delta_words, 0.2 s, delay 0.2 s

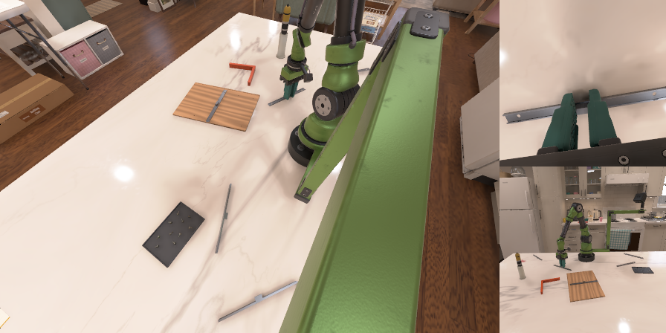R 170 511 653, 0 100 0, -84 0 -54, 17. Camera 530, 0 87 50, 100 0 0

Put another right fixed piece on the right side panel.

R left 2 up 6 near 1 tipaway 0 close 17
